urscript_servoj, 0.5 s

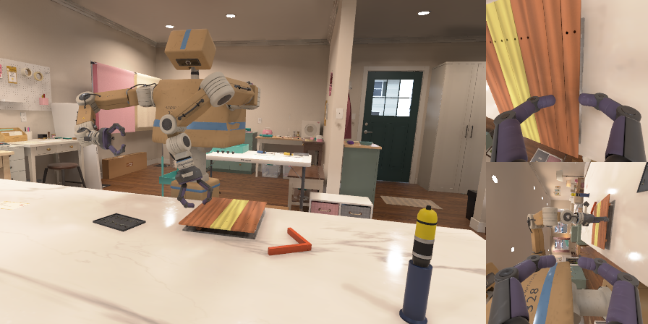R joints 78 67 -120 113 16 46 -119, 311 -147 260, 0 100 0, 0 0 -100, 31, tips 0 -24 130, 0 23 130. L joints 96 5 -129 94 -70 5 -81, 344 233 50, -7 33 -94, 20 -92 -34, 32, tips 0 25 130, 0 -24 130. Torso joints 504. Base. Camera 1213 776 378, -91 -39 -16, -40 91 4
servoj([1.3579, 1.1754, -2.0920, 1.9639, 0.2814, 0.8089, -2.0854]) # right
rq_move(193) # right
set_thumb([0.000, -0.024, 0.130]) # right
set_index([0.000, 0.023, 0.130]) # right
servoj([1.6701, 0.0959, -2.2546, 1.6412, -1.2295, 0.0851, -1.4134]) # left
rq_move(190) # left
set_thumb([0.000, 0.025, 0.130]) # left
set_index([0.000, -0.024, 0.130]) # left
set_torso([0.504])
set_base([0.000, 0.000, 0.0000])

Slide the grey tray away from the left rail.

servoj([1.3572, 1.1768, -2.0922, 1.9627, 0.2823, 0.8117, -2.0852]) # right
set_thumb([0.000, -0.024, 0.131]) # right
set_index([0.000, 0.024, 0.130]) # right
servoj([1.6974, 0.4338, -2.2185, 1.7153, -0.9600, 0.0189, -1.6713]) # left
set_index([0.000, -0.025, 0.130]) # left
set_base([0.000, 0.000, -0.0002])
